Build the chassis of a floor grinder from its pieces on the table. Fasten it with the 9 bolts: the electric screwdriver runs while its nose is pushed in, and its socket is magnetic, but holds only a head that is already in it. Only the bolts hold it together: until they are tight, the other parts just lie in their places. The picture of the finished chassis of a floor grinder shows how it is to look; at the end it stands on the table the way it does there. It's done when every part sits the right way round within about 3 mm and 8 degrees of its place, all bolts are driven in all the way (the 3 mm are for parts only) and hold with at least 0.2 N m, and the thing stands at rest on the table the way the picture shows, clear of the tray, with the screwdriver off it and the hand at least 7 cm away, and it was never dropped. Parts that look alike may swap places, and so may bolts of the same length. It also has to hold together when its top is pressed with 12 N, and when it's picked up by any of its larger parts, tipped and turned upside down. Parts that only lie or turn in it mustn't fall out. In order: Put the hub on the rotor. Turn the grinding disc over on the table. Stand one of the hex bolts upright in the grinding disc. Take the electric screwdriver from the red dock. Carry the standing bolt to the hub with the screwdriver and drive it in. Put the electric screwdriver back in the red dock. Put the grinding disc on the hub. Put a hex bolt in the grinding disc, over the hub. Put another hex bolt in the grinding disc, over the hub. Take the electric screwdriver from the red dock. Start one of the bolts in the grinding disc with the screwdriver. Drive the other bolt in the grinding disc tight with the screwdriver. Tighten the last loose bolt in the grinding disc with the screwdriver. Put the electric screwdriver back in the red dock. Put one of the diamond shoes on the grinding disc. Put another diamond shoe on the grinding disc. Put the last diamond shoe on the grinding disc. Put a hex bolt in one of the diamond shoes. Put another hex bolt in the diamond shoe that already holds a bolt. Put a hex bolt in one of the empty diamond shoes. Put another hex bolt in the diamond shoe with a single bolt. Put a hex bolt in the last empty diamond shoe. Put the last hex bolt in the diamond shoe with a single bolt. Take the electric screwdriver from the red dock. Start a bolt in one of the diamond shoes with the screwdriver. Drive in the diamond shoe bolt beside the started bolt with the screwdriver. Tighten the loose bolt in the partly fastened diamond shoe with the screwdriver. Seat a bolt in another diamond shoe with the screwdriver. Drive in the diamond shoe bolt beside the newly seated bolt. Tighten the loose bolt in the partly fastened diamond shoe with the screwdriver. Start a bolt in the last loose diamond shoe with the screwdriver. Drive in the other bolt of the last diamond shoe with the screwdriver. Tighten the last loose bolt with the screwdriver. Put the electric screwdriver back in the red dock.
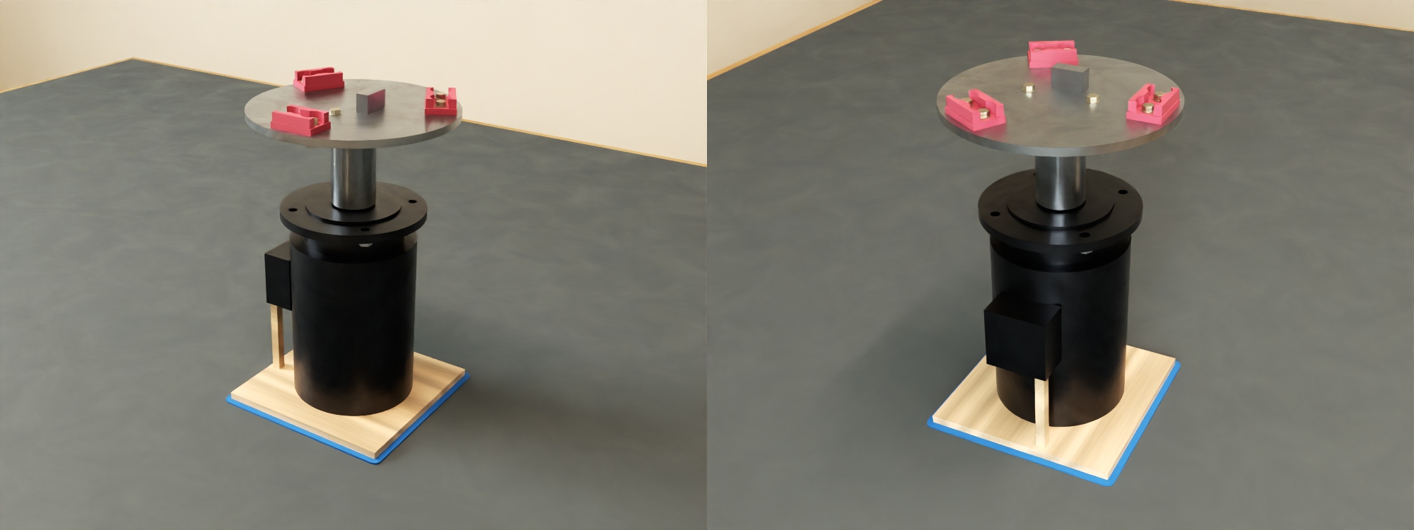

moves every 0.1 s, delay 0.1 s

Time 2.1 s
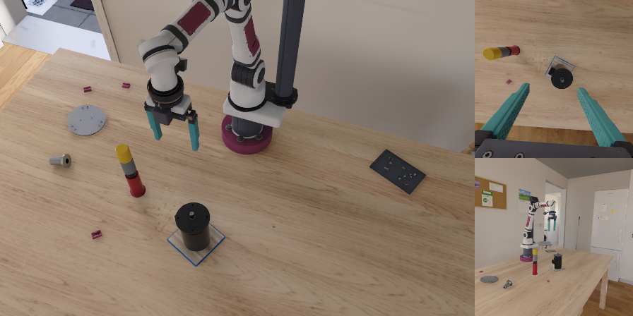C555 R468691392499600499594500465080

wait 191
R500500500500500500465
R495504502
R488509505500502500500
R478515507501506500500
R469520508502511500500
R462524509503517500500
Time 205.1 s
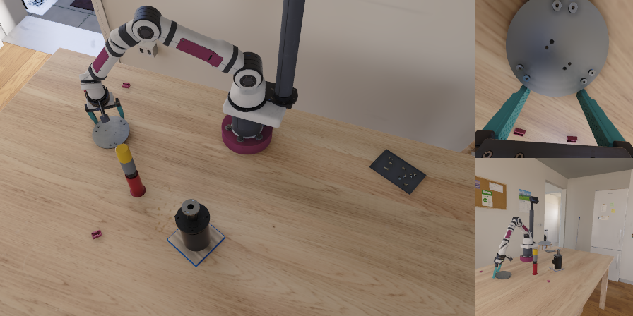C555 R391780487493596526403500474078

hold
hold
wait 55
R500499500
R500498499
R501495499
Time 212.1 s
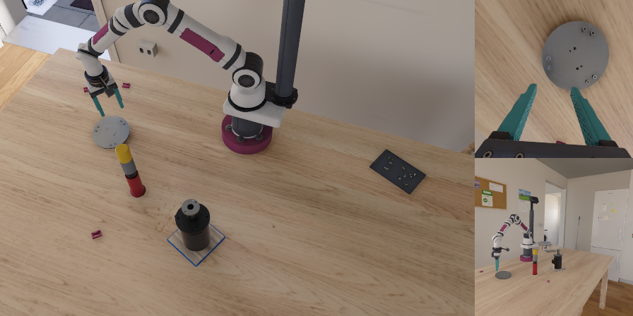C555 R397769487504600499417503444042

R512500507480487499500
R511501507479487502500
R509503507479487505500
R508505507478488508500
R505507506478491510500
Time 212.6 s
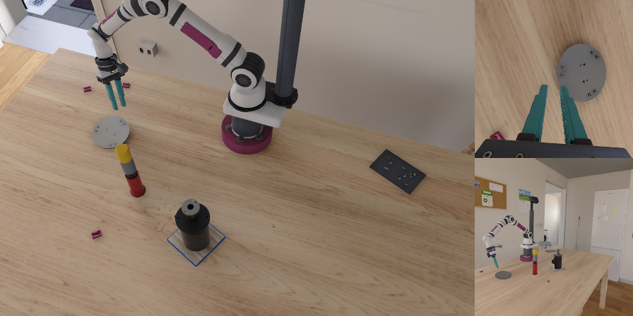C555 R403770490506593464433477429021

R503508505478493513500
R502509504478494515500
R501509502479495517500
R500508501481496519500
R499507500482497520500
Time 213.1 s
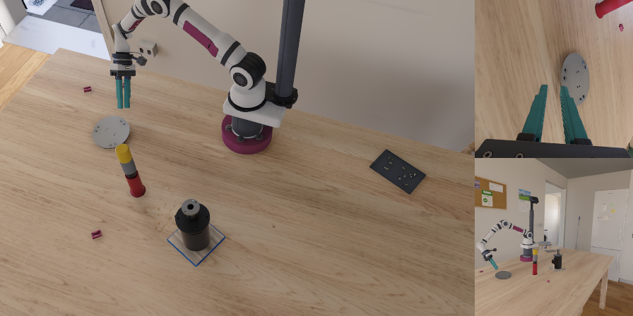C555 R404773492493574433450439438021

R498506499484498521500
R497505499486499521500
R497504498490501518500
R496502496493501514500
R495501492496501508500
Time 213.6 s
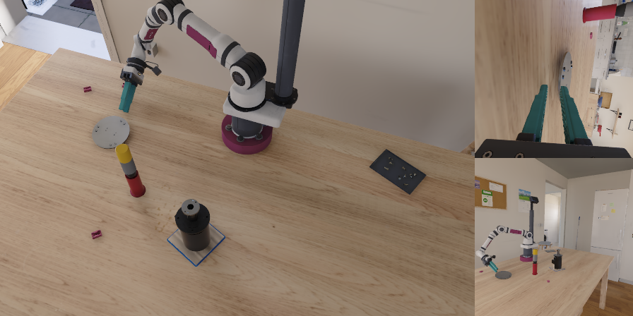C555 R402776491472545415481411459021

R495501489498501504500
R497501492
R499500497500500500500
R500499500
hold
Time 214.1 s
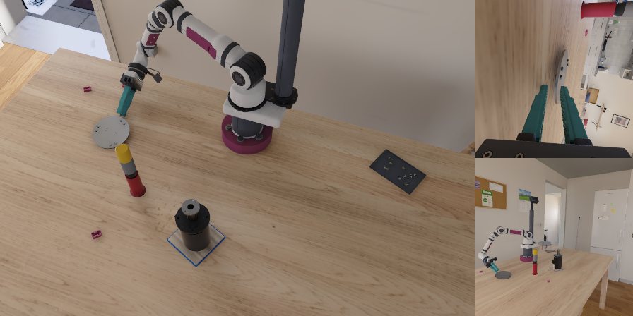C555 R400776487469540414486409462021

hold
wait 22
R498501494
R496501486
R495501485
R496501488
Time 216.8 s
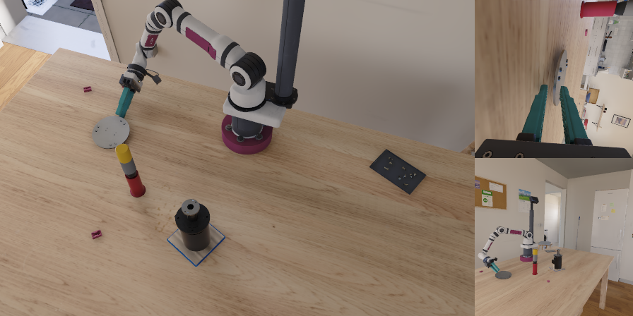C555 R400776485469541414486409462021

R497501492
R498500494
R499500496
hold
R500498499
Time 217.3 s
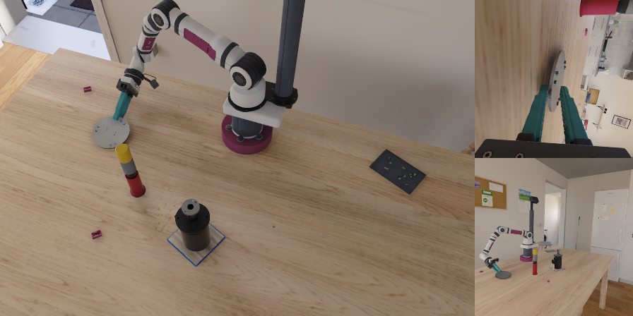C555 R398777480469541414486409462021

R499494499
R499491498
R499489497
R499489497
R498489497
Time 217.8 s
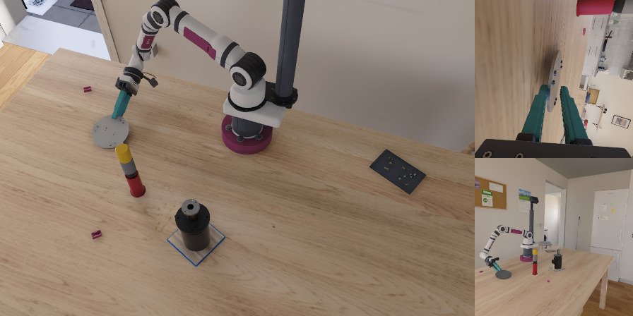C555 R398773479469541414486409462021

R499492498
hold
hold
R500500500500500500479
hold
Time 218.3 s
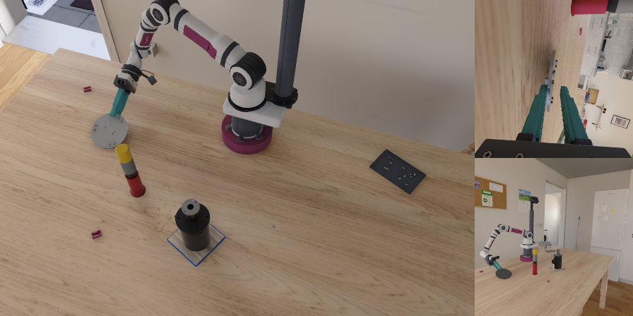C555 R398770479469541414486409462021

hold
hold
hold
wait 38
R500499500
R500498500
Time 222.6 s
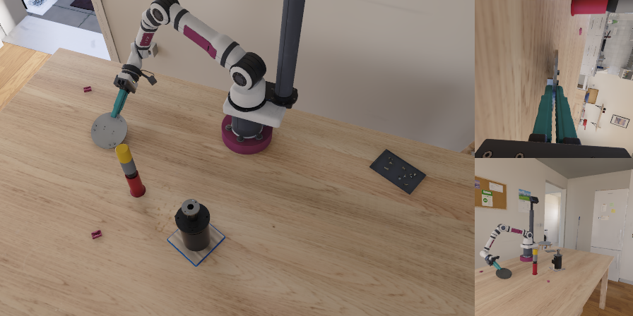C555 R397770479469540414486409462004

R500495500
R500492500
R500488500499500500500
R500486500500501497500
R499485501502502493500
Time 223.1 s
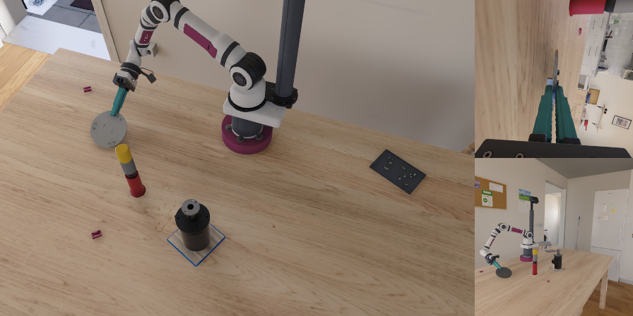C555 R398767479469542415485409461004

R499485501504504489500
R500486501505505487500
R500486502506506486500
R500486502507507487500
R500485502508508488500
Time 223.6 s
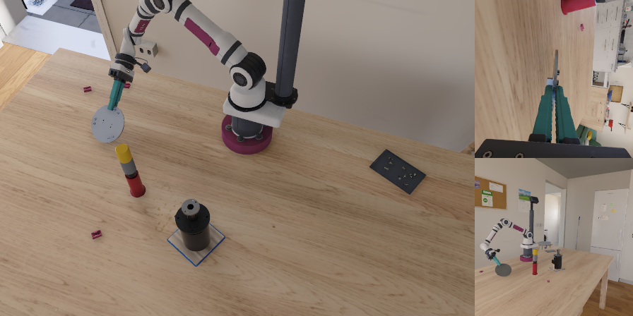C555 R398761479473556422464419454004

R501485502509508488500
R501485502510507489500
R501485502511507491500
R502486501513506492500
R502486500514505493500
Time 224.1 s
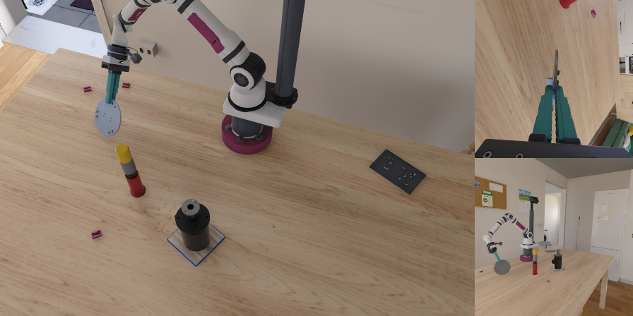C555 R398754481477578442440442445004

R503488500514504494500
R503490500515503495500
R503492500514504496500
R503493500512507496500
R504494500509509496500
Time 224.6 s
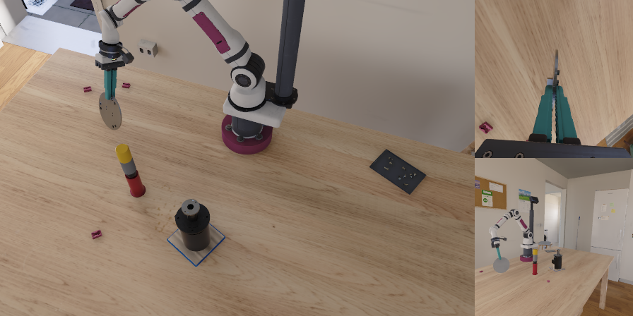C555 R400749482483593469430466437004

R504495500507511497500
R503496500506512497500
R504496499505514497500
R504496498504515497500
R503497498503516498500
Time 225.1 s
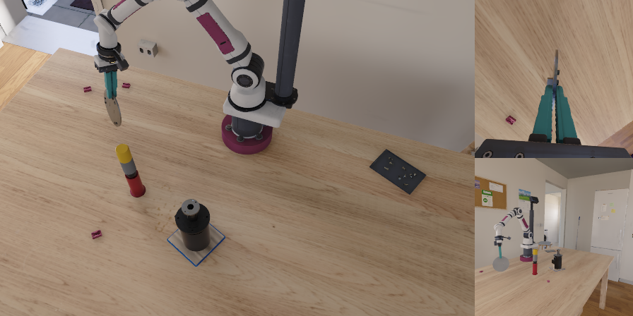C555 R402748482484597485417478448004

R503498498501517497500
R503498497500518497500
R503498497499518496500
R503498496498517496500
R503499496497517496500
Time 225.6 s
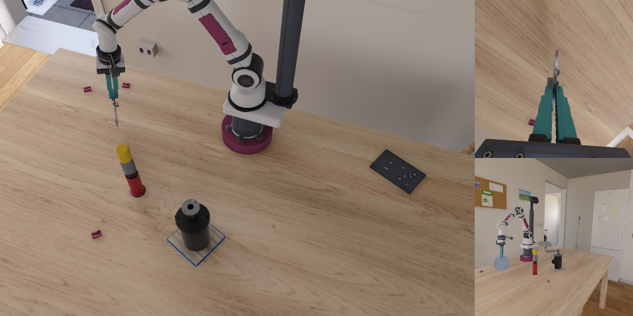C555 R404747480487599493403486479004

R503499497496517496500
R503499497496517495500
R503500496496517494500
R503500496496516494500
R504500496495516494500
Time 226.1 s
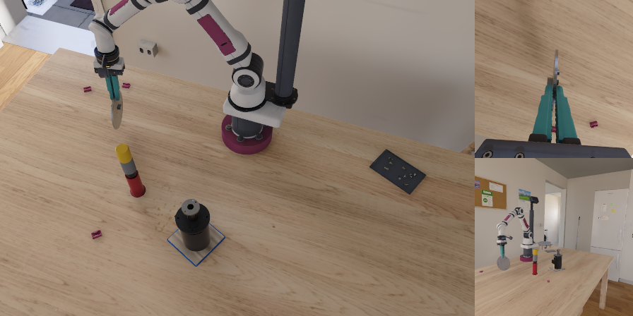C555 R406747478494599489401496511004

R504500496494516494500
R504500495494516493500
R504499495494515492500
R504500495493514492500
R505500495492514492500
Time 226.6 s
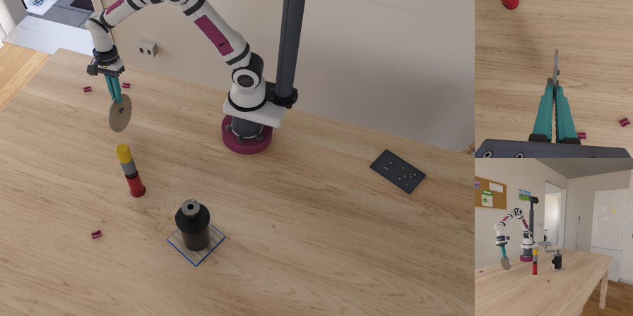C555 R408748476503598481407510536004

R505500494492514492500
R505501494492514492500
R504501494491513492500
R504502494490512491500
R504503493490512490500
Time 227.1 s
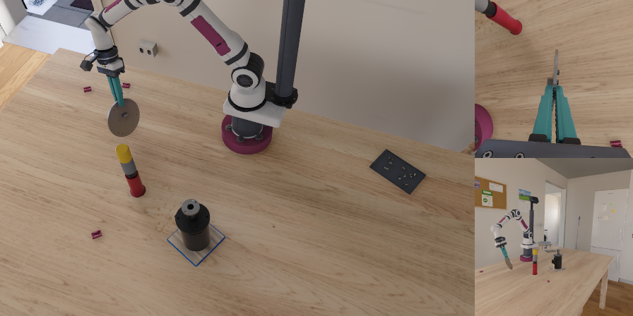C555 R411749472511592462424532556004

R503504493490512490500
R503505493489511491500
R502506494489511491500
R502507494489510490500
R502507493489510490500
